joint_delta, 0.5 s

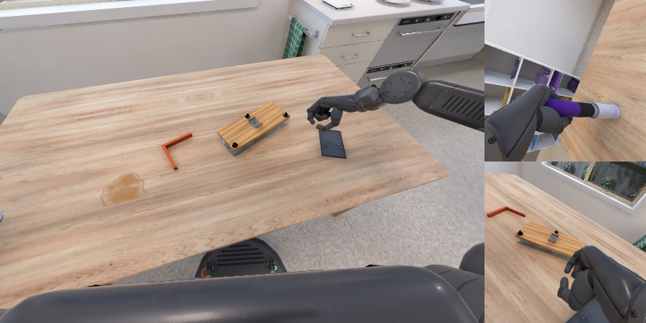R joints 112 71 -115 104 112 -41 -2, 481 -269 156, -13 28 -95, 87 49 2, 2, tips 17 35 106, 18 59 107, 6 43 74, -10 40 66, -22 39 60. L joints 90 98 -85 75 51 -84 51, 243 797 168, -34 3 -94, -17 -98 3, 0, tips 18 -42 123, 19 -52 124, 5 -43 120, -10 -43 56, -22 -42 51. Torso joints 241. Base. Head -3 53. Camera 107 -3 555, 53 -4 -85, -6 -100 1

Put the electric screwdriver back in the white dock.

R500500500500500500500499t500500500i500500500m500500500r500500499l500500500 L501501501501500500502501t500480491i501511495m500500500r500500500l500500500 B500500500
